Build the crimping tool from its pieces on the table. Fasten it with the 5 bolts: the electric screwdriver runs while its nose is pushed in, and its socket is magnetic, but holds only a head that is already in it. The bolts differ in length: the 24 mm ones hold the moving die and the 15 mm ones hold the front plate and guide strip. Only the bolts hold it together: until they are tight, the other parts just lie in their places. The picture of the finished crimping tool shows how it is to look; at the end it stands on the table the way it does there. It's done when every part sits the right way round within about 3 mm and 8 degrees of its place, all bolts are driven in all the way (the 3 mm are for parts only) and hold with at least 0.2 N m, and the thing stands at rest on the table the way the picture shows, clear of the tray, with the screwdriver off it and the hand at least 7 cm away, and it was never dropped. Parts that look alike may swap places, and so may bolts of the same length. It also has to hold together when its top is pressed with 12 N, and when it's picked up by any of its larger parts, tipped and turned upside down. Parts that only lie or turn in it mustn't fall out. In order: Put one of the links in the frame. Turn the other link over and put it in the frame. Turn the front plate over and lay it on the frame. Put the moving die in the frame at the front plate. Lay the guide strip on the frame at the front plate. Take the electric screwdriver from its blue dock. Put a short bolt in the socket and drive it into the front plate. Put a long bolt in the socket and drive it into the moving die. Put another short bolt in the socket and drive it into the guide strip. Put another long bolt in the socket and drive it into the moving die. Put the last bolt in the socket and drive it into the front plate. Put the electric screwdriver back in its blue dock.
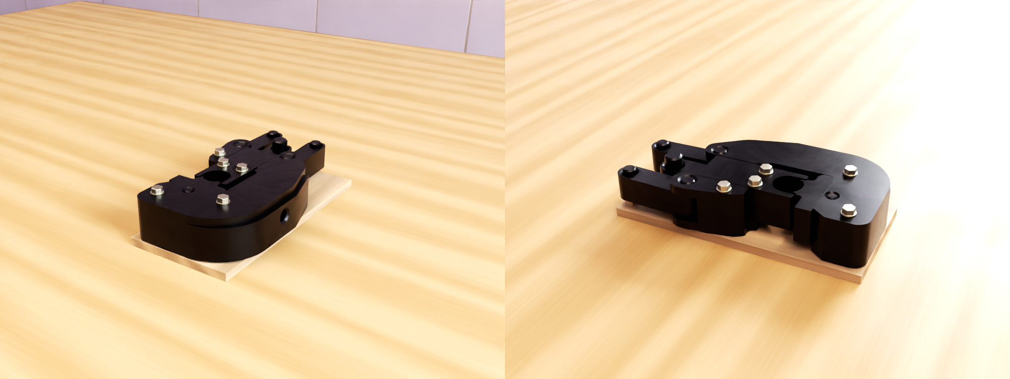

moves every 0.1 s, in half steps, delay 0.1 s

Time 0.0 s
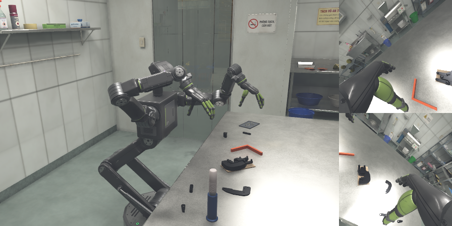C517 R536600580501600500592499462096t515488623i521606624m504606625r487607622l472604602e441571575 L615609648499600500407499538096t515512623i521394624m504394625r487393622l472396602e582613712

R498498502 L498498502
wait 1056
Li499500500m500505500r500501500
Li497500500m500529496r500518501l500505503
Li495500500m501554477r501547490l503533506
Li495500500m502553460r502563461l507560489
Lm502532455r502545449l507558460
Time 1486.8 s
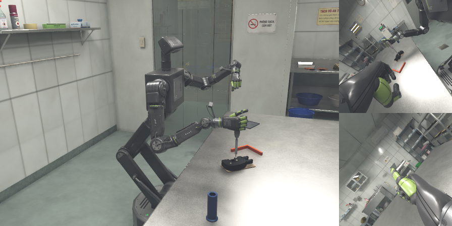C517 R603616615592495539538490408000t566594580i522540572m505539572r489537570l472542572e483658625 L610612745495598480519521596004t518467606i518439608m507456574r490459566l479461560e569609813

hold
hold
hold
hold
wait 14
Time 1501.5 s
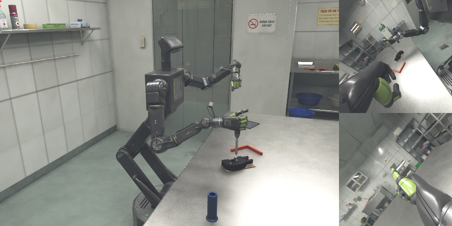C517 R603616615592495539538490408000t566595580i522540572m505539572r489537570l472542572e483658625 L610612745495598480519521596004t518467606i518439608m507456574r490459566l479461560e569609813

hold
hold
hold
hold
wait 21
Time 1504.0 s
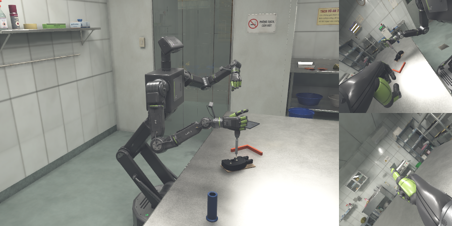C517 R603616615592495539538490408000t566595580i522540572m505539572r489537570l472542572e483658625 L610612745495598480519521596004t518467606i518439608m507456574r490459566l479461560e569609813

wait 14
R498498498
R498502498
R495504497
R493504497
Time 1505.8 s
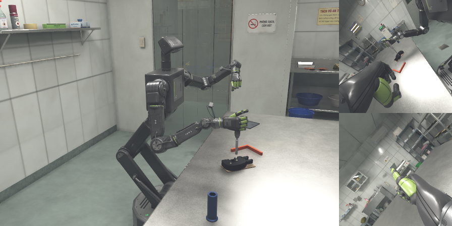C517 R603616615592495539538490408000t566595580i522540572m505539572r489537570l472542572e483658625 L610612745495598480519521596004t518467606i518439608m507456574r490459566l479461560e569609813

hold
R494500499
R494500499
R494500499
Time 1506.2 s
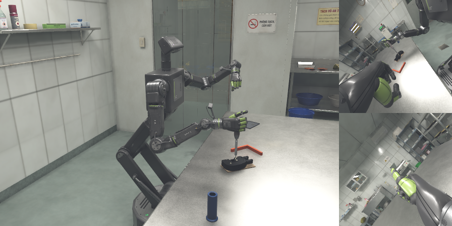C517 R602617615592495539538490408000t566595580i522540572m505539572r489537570l472542572e481658625 L610612745495598480519521596004t518467606i518439608m507456574r490459566l479461560e569609813

R494498499
R494498499
R494498499
R494500499
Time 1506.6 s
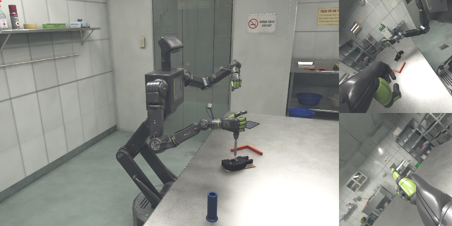C517 R602617615592495539538490408000t566595580i522540572m505539572r489537570l472542572e481658626 L610612745495598480519521596004t518467606i518439608m507456574r490459566l479461560e569609813

R494500499
R494500499
hold
R500500498 L498498498
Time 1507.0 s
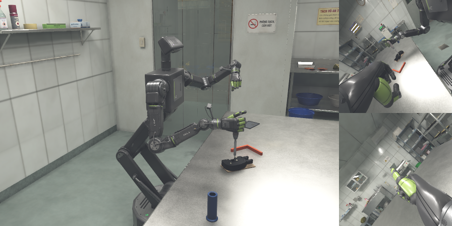C517 R601618615592495539538490408000t566595580i522540572m505539572r489537570l472542572e480658626 L610612745495598480519521596004t518467606i518439608m507456574r490459566l479461560e569609813

R504500499
R504500499
R502500500
hold
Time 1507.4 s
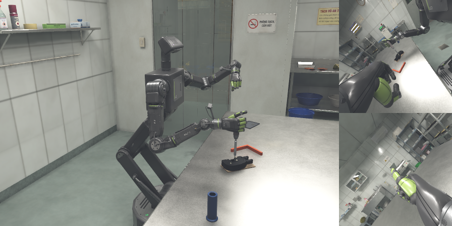C517 R602618615592496539538490408000t566595580i522540572m505539572r489537570l472542572e481658625 L610612745495598480519521596004t518467606i518439608m507456574r490459566l479461560e569609813

hold
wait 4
R498496498e501498496
R500492498
R500488498
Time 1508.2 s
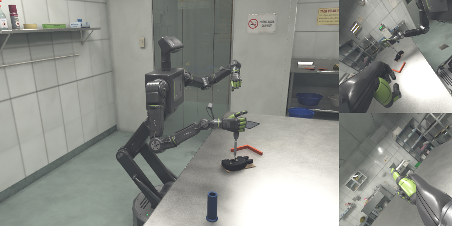C517 R602618615592496539538490408000t566595580i522540572m505539572r489537570l472542572e481658625 L610612745495598480519521596004t518467606i518439608m507456574r490459566l479461560e569609813

R502486500
R500488502
R500492502
R500494500
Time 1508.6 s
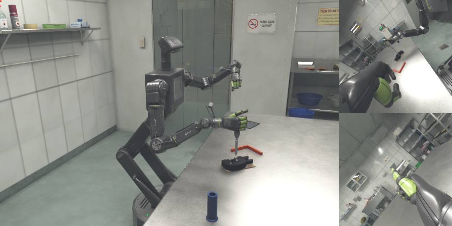C517 R603616615592495539538490408000t566595580i522540572m505539572r489537570l472542572e482658625 L610612745495598480519521596004t518467606i518439608m507456574r490459566l479461560e569609813

hold
hold
hold
hold
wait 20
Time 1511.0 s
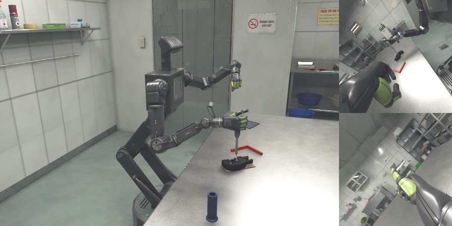C517 R603616615592495539538490408000t566595580i522540572m505539572r489537570l472542572e483658625 L610612745495598480519521596004t518467606i518439608m507456574r490459566l479461560e569609813

hold
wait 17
R496502499500500502500
R496506501
R496504501
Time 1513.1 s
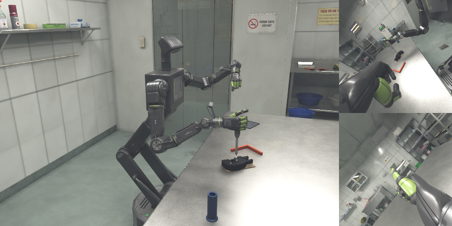C517 R603616615592495539538490408000t566595580i522540572m505539572r489537570l472542572e483658625 L610612745495598480519521596004t518467606i518439608m507456574r490459566l479461560e569609813

R496502499500500500500
R493500497
R493500497
hold
